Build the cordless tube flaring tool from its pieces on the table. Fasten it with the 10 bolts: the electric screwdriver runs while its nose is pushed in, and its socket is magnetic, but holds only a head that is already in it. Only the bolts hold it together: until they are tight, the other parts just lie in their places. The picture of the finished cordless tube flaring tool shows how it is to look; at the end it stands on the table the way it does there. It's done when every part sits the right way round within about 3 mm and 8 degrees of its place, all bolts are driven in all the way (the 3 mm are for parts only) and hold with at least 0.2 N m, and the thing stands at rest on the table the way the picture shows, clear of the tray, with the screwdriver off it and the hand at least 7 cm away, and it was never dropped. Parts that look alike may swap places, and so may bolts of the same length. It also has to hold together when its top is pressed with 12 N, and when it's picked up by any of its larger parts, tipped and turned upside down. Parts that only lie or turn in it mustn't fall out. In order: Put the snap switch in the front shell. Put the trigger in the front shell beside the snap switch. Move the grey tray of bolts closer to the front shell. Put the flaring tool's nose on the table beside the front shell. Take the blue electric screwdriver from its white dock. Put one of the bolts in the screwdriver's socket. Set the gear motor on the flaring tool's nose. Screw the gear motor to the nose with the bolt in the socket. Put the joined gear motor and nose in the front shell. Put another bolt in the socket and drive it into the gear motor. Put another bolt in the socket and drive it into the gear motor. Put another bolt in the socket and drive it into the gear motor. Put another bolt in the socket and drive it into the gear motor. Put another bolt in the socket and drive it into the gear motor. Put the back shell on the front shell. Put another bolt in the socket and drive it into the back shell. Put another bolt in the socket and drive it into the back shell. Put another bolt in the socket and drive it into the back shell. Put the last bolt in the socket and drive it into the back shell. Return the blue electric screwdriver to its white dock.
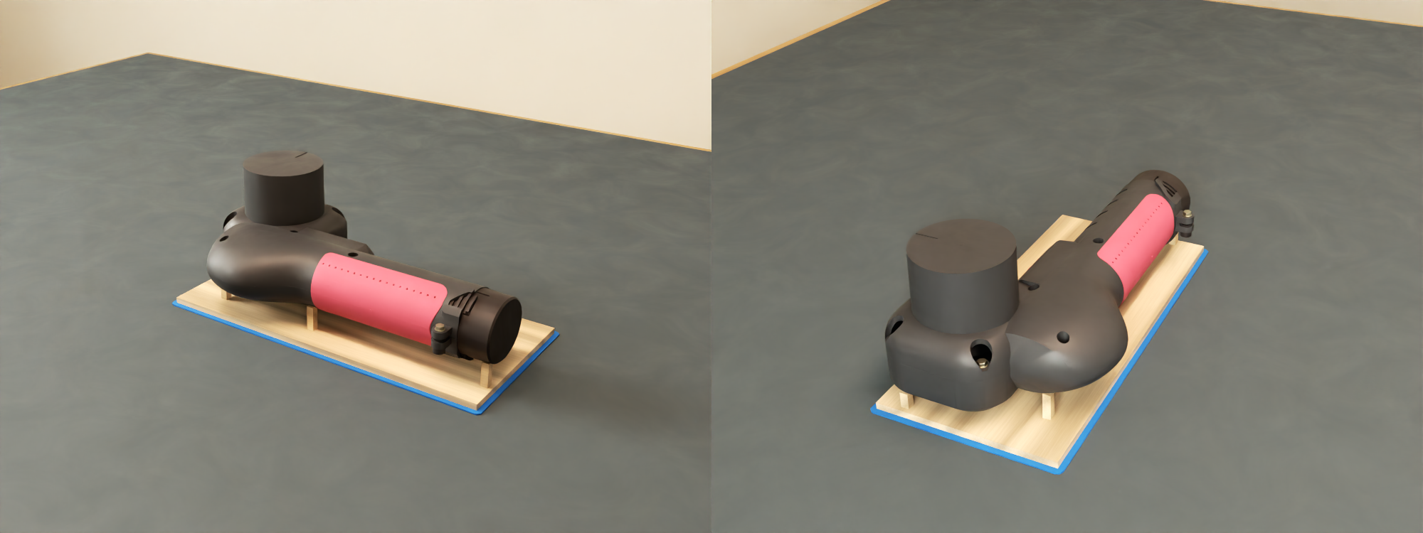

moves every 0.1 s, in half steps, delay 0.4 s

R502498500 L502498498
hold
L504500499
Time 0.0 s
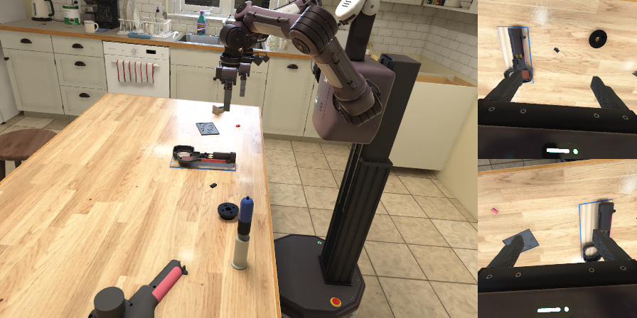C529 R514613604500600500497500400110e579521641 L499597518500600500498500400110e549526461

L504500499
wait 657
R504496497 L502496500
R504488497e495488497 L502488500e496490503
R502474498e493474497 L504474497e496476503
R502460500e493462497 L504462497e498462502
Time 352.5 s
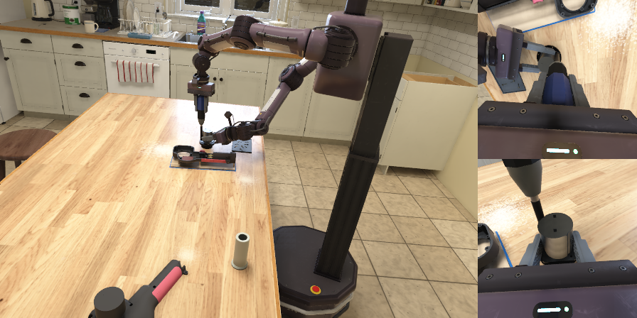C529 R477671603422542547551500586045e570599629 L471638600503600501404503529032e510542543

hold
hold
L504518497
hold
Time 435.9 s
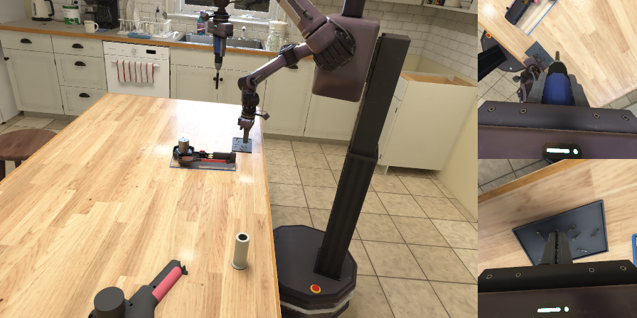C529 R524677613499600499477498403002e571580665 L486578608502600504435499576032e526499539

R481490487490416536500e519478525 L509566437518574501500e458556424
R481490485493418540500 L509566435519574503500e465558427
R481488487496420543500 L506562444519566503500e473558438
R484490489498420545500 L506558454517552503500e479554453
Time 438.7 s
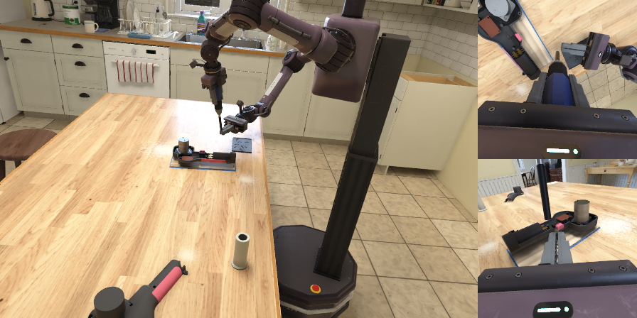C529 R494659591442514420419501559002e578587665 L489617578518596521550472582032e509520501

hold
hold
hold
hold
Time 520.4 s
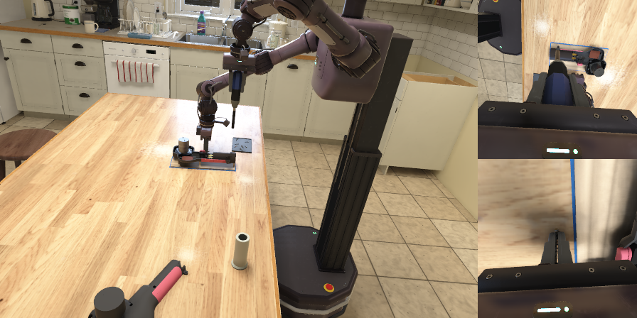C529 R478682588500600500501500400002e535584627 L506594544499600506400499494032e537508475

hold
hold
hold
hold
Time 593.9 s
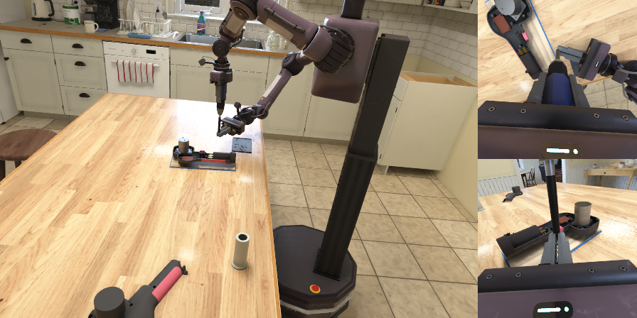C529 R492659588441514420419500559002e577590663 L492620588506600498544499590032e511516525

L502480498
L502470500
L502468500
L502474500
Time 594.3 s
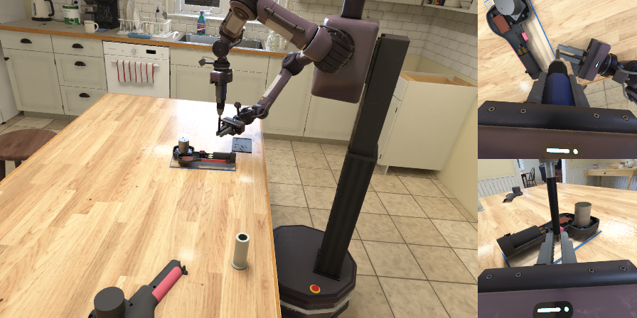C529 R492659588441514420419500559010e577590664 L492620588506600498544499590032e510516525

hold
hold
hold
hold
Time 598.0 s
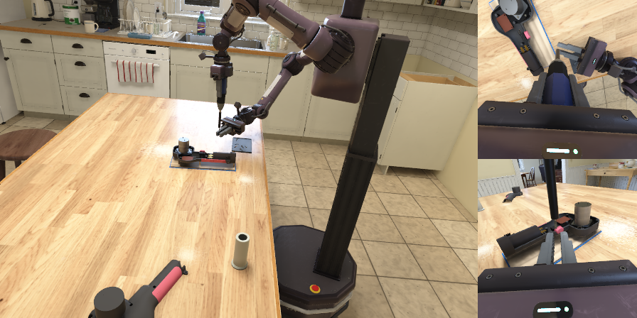C529 R492659588441514420419500559010e577590664 L492614588506600498544499590032e512513524

R519506527489516429500 L433514433
R518510523490522423500 L428516427e482534467
R518508523490528423500 L426514428
R521508525492534422500 L429516429e488534480
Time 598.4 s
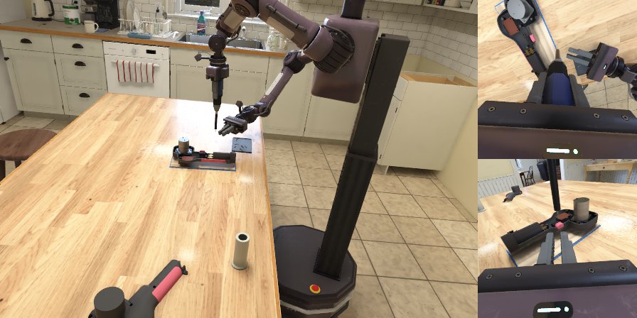C529 R495659592441518421421508561010e580586668 L487615584506600498544499590032e511514521

R521510527493538426500e497464515 L442524445
R519508527495542428500 L457534465
R521508529498548429500 L476536488e489538516
R521506529500552433500 L492532503
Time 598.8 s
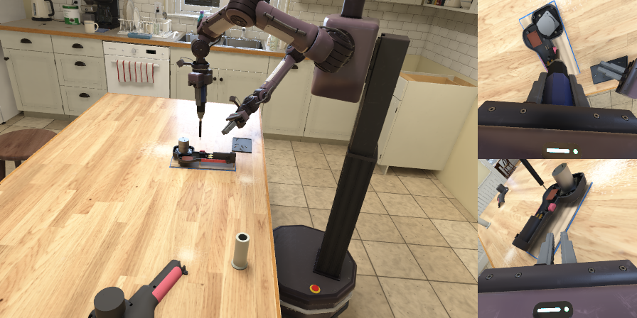C529 R498661598446545428450552569010e582575677 L470619568506600498544499590032e507520513

R521506529503556437500 L501518506
R521506527506560440500 Le497516509
R523506526508564444500
R523504526511566447500
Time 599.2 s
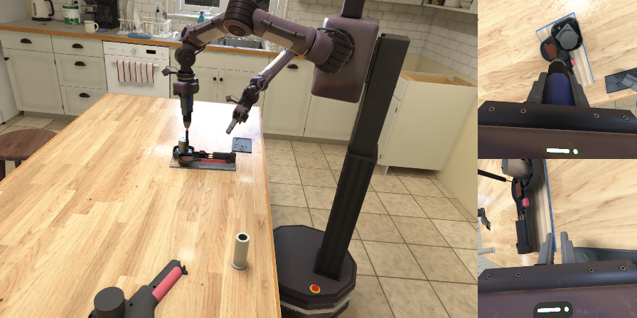C529 R502663604457569442510567573010e582568679 L460626560506600498544499590032e505528512

R521502529514568453500e461494472
R522504531517570456500
R522504531519572460500
R523504528522574466503
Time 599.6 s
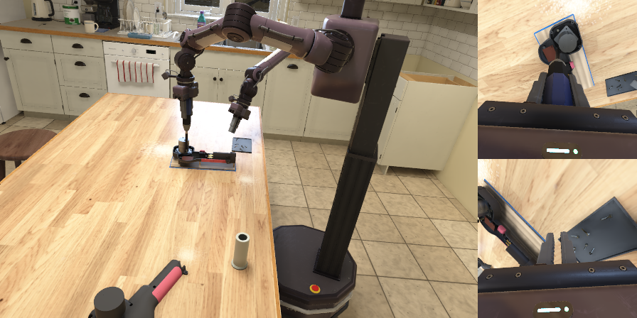C529 R507665611472588462568547556010e579566678 L460629561506600498544499590032e505531512

R520518521522562474503
R517536515519546480503
R510540508510528490503
R504534501504510497503
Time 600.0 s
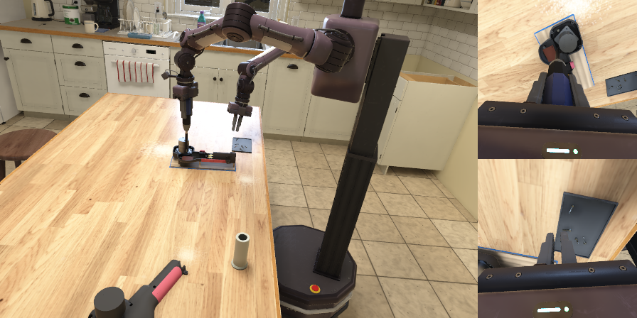C529 R511666618489598484598514514010e571566673 L459629561506600498544499590032e505531512

R504520501502502500496
R504508501
R502500500
hold
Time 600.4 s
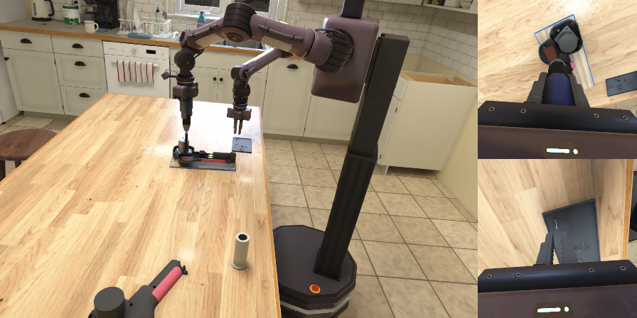C529 R514672622500600499598500478013e566571665 L459629561506600498544499590032e505531512

hold
hold
hold
hold
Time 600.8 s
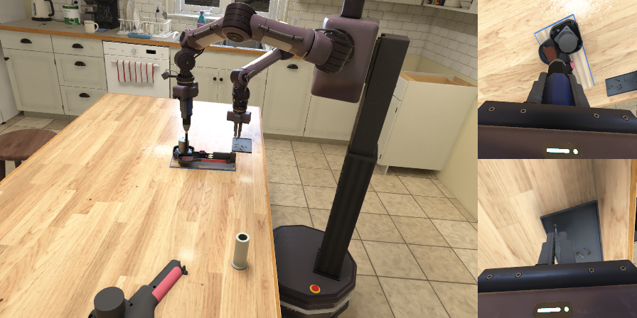C529 R514675622501600500597499477007e565572664 L459629561506600498544499590032e505531512

hold
hold
hold
hold
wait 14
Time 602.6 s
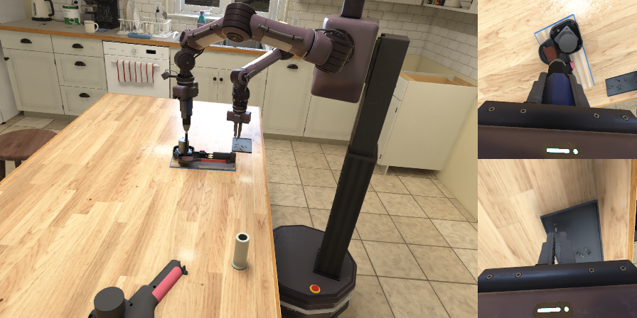C529 R514675622500600500597499477007e565572664 L459629561506600498544499590032e505531512

hold
hold
hold
hold
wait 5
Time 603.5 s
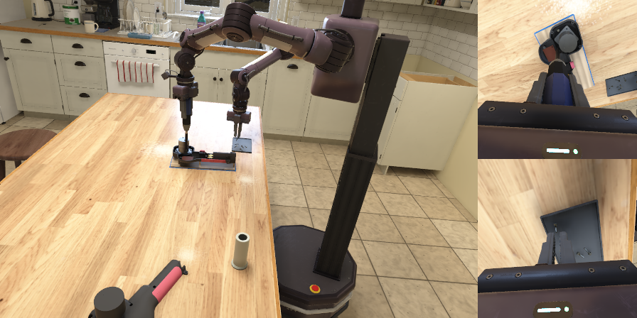C529 R514675622500600500597499477007e565572664 L459629561506600498544499590032e505531512

hold
hold
hold
hold
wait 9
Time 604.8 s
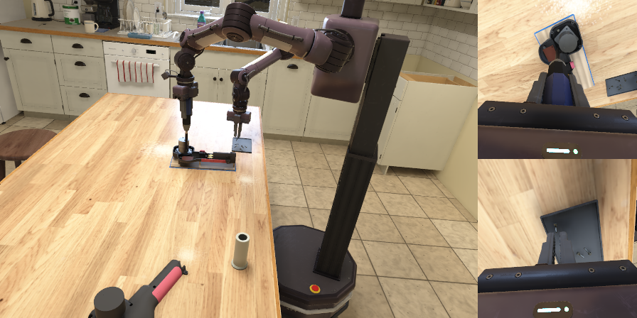C529 R514675622500600500597499477007e565572664 L459629561506600498544499590032e505531512

hold
hold
hold
hold
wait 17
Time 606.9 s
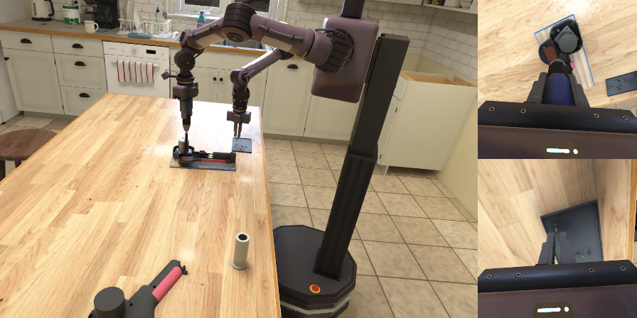C529 R514675622500600500597499477007e565572664 L459629561506600498544499590032e505531512

hold
hold
hold
hold
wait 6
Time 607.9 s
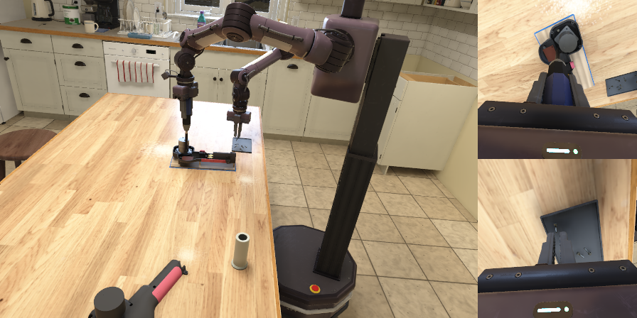C529 R514675622500600500597499477007e565572664 L459629561506600498544499590032e505531512

hold
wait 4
R504500499
R502508500 L502504502
R502518502e494504491 L501512504
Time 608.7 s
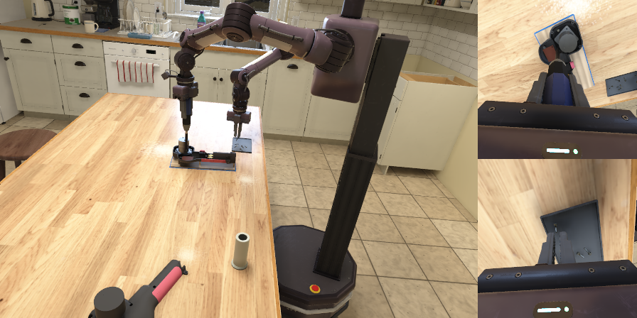C529 R514675622500600500597499477007e565572664 L459629561506600498544499590032e505531512

R502522502 L503512504
R500520500 L502508502
R504516499 L502502500
R504512499 L502498500
R502506500 L502496498
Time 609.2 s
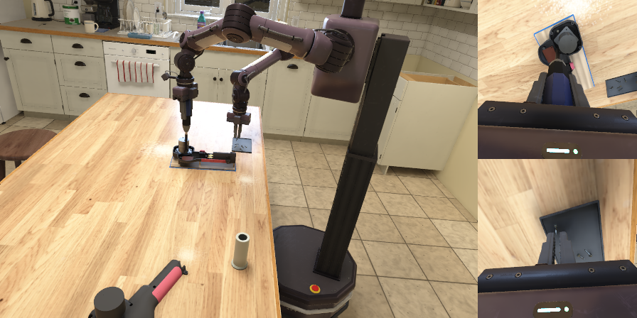C529 R514678622501600500597499477007e565573663 L459631561506600498544499590032e504532513

R502502500498500500492 L504496497
L506498497
L506498499
L505498503498500500500
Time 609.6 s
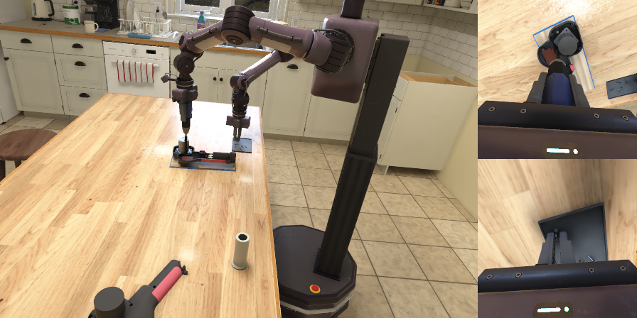C529 R514681622501600500597499477007e565575662 L459633562506600498544499590032e504533514

L505496505
L503496504
L498496500
L497496496
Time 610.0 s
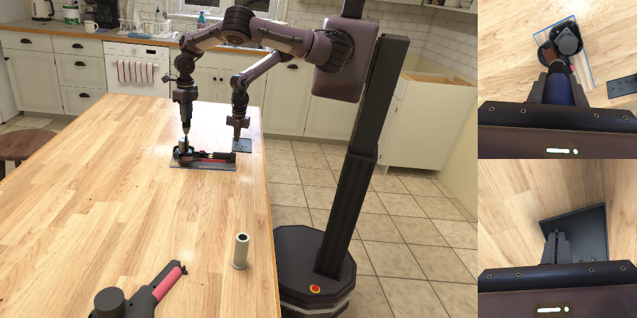C529 R514681622500600499597499477002e565575662 L459633561506600498544499590032e504533513

L501496494
L505496493
L508496497
L508496501
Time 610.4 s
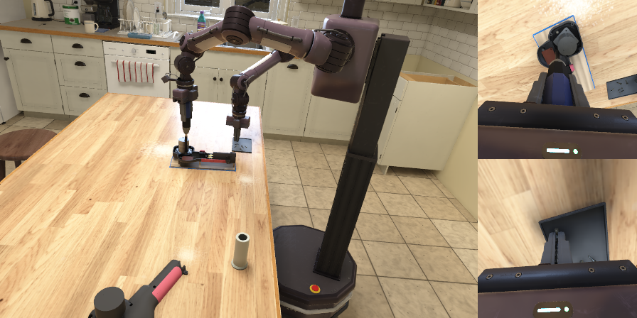C529 R514681622500600499597500477002e565575662 L459633562506600497544500590032e504533515

L507496505
L503496506
L501496504
L500496500
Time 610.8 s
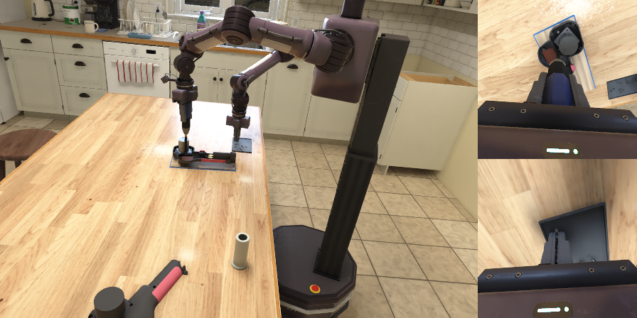C529 R514681622500600499597500477002e565575662 L459633561506600498544499590032e504533513

L499496496
hold
L503498495
L506498499
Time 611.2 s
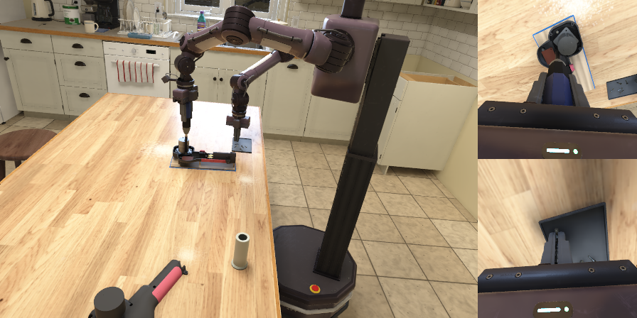C529 R514681622500600499597500477002e565575662 L459633562506600497544500590032e504533514

L504500501
hold
hold
hold
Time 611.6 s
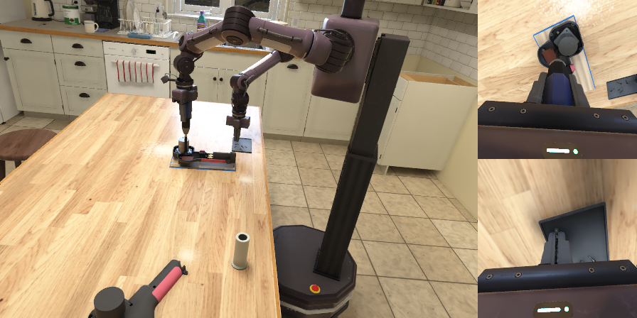C529 R514681622500600499597500477002e565575662 L459633561506600497544500590032e504534514

hold
hold
hold
hold
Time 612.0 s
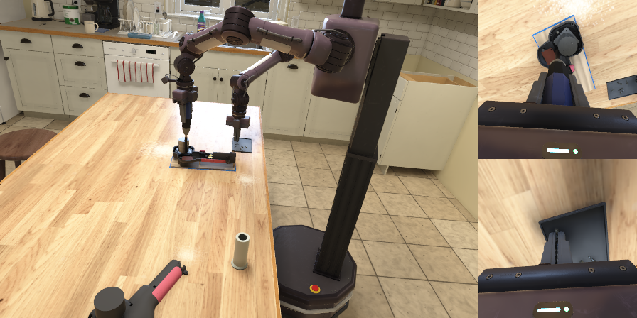C529 R514681622500600499597500477002e565575662 L459634562506600498544500590032e504534514

hold
hold
hold
L504496499
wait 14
L504500499
L504506499
L502510500
L502510500
L504512499
L504512497
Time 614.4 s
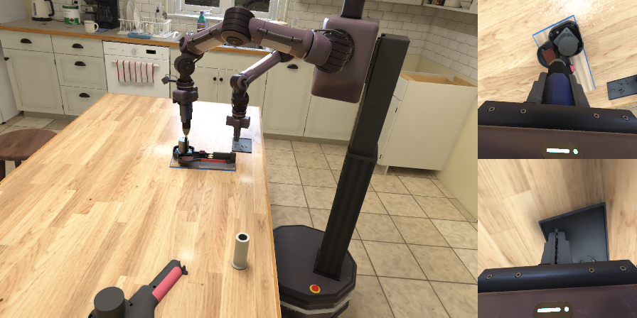C529 R514681622500600499597500477002e565575662 L459634562506600497544500590032e504534514

L504512497
L504514497
L504516497
L504518497
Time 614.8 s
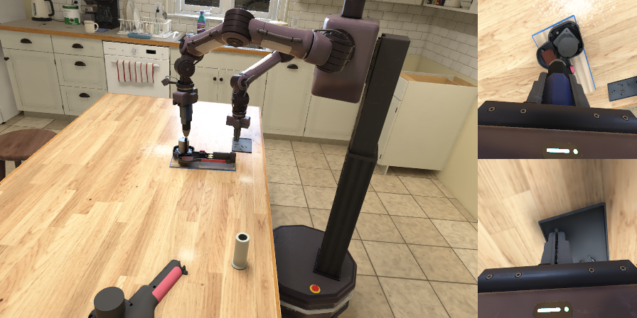C529 R514681622500600499597500477002e565575662 L459636562506600497544500590032e504535515

hold
hold
L504518497
L504518497
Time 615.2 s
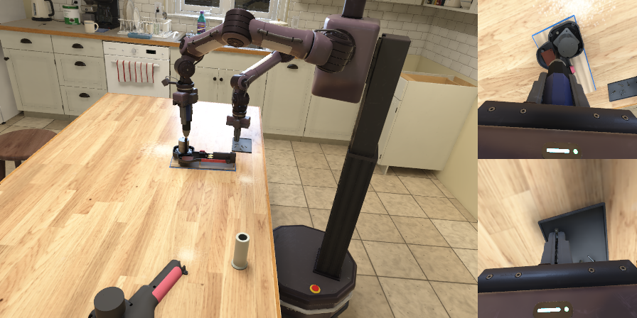C529 R514681622500600499597500477002e565575662 L459636562506600497544500590032e504536515

L504520497
hold
L504518497
hold
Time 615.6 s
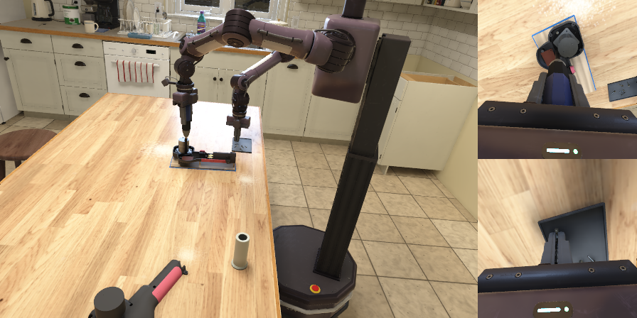C529 R514681622500600499597500477002e565575661 L459636562506600497544500590032e504536516

L504518497
hold
L504520497
hold
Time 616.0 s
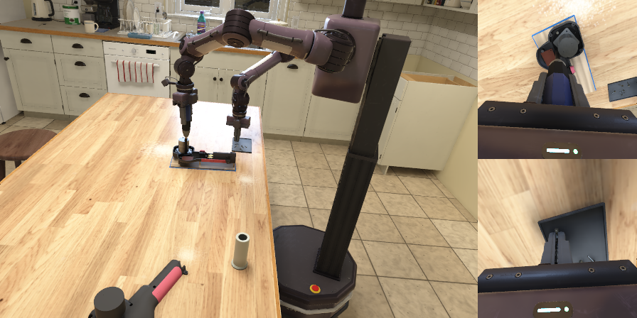C529 R514681622500600499597500477002e565575661 L459636562506600497544500590032e504536516

L504518497
hold
L504518497
hold
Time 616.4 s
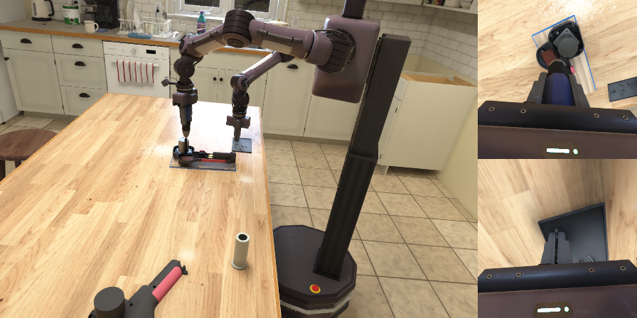C529 R514681622500600499597500477002e565575661 L459637562506600497544500590032e504536516

L504518497
hold
L504520497
hold
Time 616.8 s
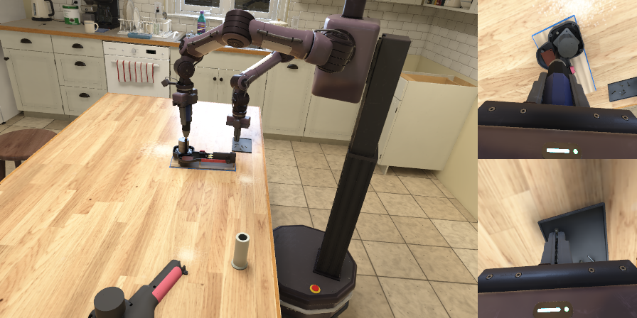C529 R514681622500600499597500477002e565575661 L459637562506600497544500590032e504536516

hold
L504518497
hold
L504518497
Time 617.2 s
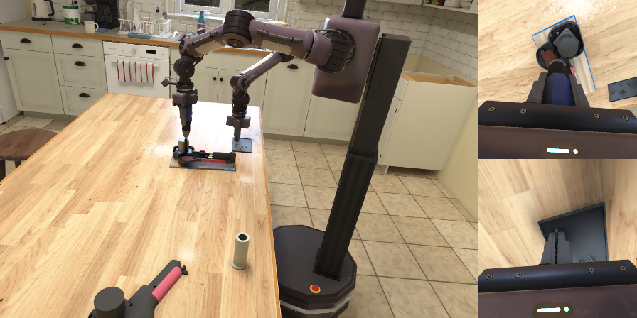C529 R514681622500600499597500477002e565575661 L459637562506600497544500590032e504536516

L504520497
hold
hold
hold
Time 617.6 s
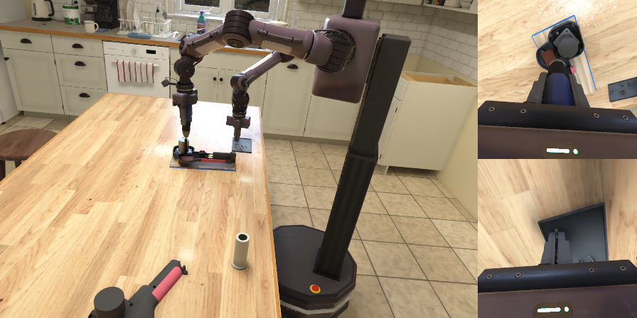C529 R514681622500600499597500477002e565575661 L459637562506600497544500590032e504536516

hold
hold
hold
hold
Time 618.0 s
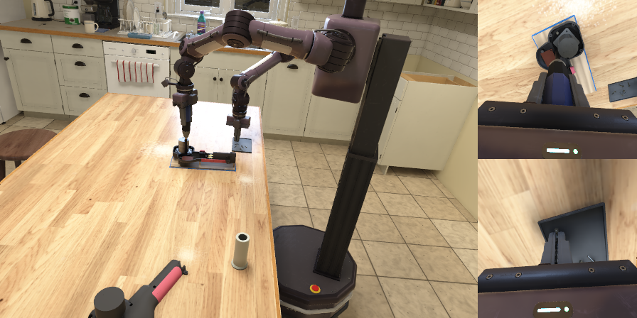C529 R514681622500600499597500477002e565575661 L459637562506600497544500590032e504536516

hold
L504518497
hold
L504520497
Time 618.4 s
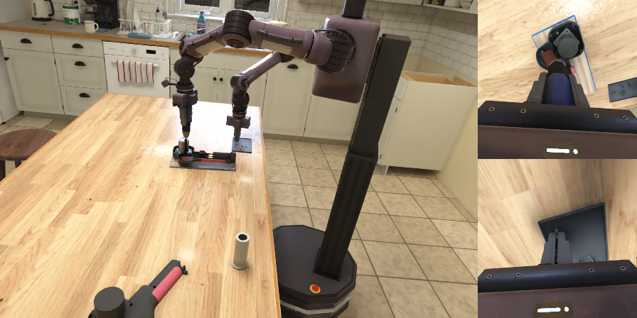C529 R514681622500600499597500477002e565575661 L459637562506600497544500590032e504536516

hold
L504518497
hold
hold
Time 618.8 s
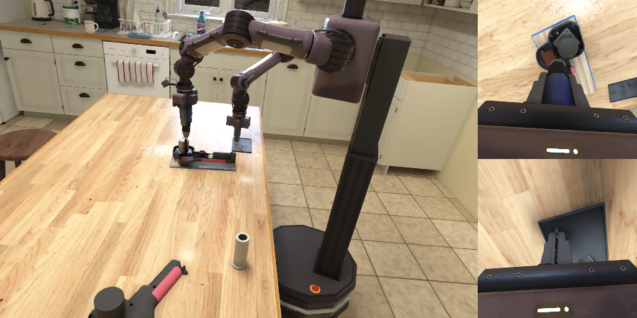C529 R514681622500600499597500477002e565575661 L459637562506600497544500590032e504537516

hold
hold
Le495598472
Re497500496
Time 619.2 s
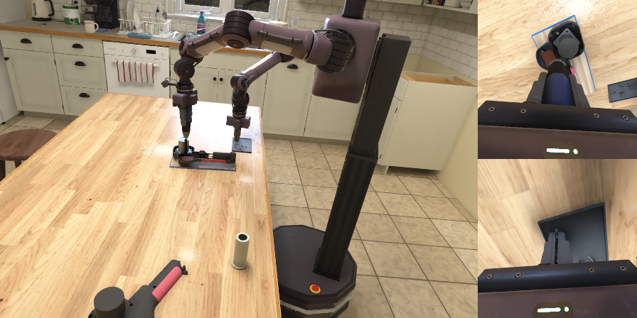C529 R514681622500600499597500477002e565575661 L459638562506600497544500590033e504537516

L504520487e498556480
L505518491
hold
hold
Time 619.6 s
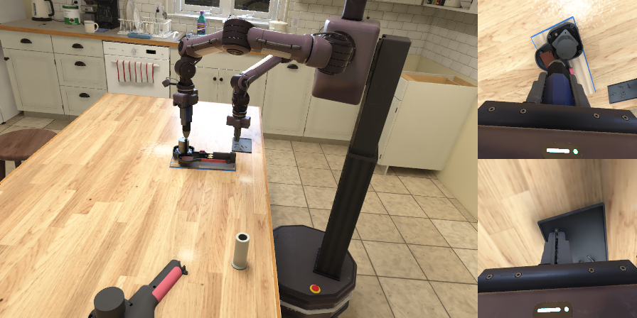C529 R514681622500600499597500477002e565576662 L459638563505600496544501590033e503542515

hold
hold
hold
hold
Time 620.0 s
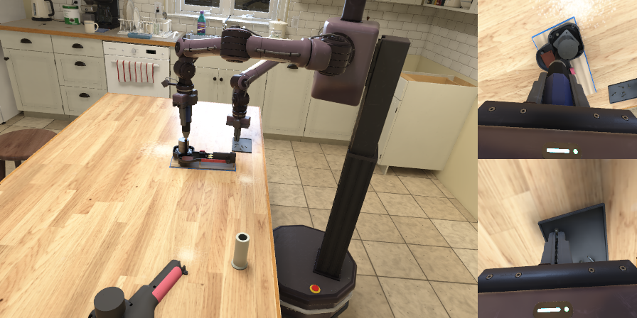C529 R514681622500600499597500477002e565576662 L459638562505600498544500590032e503547512

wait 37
R502492498 L506510497
R502476498 L506498497e499490508
R497460496495486505500 L507480495e501474506
R494454489486464513500 L509462492e502464502
R492460479480444522500 L517442493500500498500e506450499
R490474475477432532500 L527422501504500497500e511436492
R487484474476426539500 L547426514508504497500e511442484
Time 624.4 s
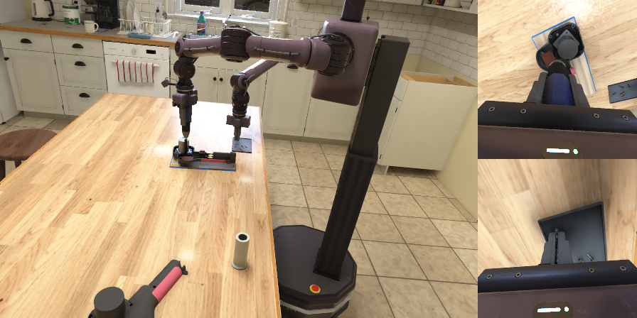C529 R514679622500600499597499477002e565575663 L459637562505600498544500590032e503546512

R483488475479424544500 L569448536515506491500e511460480
R483488475484426548500 L582466550518506489500e509476482
R483486473487430553500 L585468554520508488500
R483484473490434559500 L580472553520508488500
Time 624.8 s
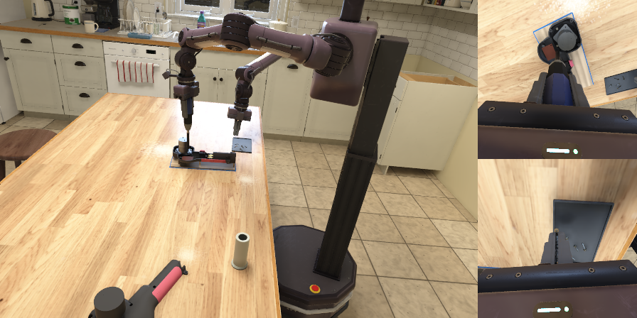C529 R511672618488598484598514515002e571570672 L461626561507600499544498590032e504535508

R487486474493436562500 L573482546517506491500
R486486476497440565500 L555498533513504494500
R484484477500444569500e510512500 L525516516
R485484474501448573500 L505520503
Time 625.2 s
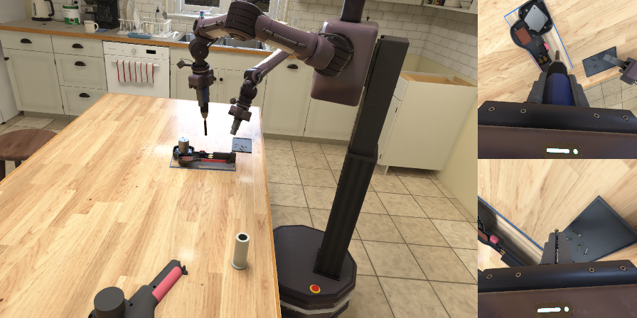C529 R507668612471587460564549559002e579568679 L478617571514598512548483586032e507529501

R486482476503454577500
R490484475508460578500
R490480475508464582500 L504496499
R490480477511470583500
